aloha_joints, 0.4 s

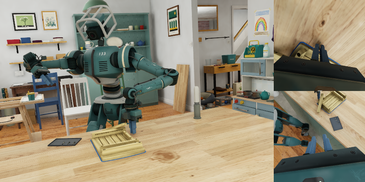R joints 87 71 -75 120 -59 70 -56, 375 -172 294, 0 64 -77, 97 17 15, 24. L joints 23 67 -42 110 64 -82 12, 371 355 22, 0 0 -100, 39 92 0, 6. Torso joints 383. Base. Camera 1508 897 447, -90 -40 -16, -39 92 -8
[0.404, 1.162, -0.733, 1.919, 1.114, -1.438, 0.205, 0.05, 1.514, 1.245, -1.308, 2.100, -1.022, 1.230, -0.972, 0.21, 0.383, 0.000, 0.000, 0.000]

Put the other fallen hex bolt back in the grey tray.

[0.557, 1.035, -0.779, 1.920, 1.100, -1.588, -0.002, 0.00, 1.514, 1.245, -1.308, 2.101, -1.022, 1.230, -0.972, 0.21, 0.383, 0.000, 0.000, 0.000]
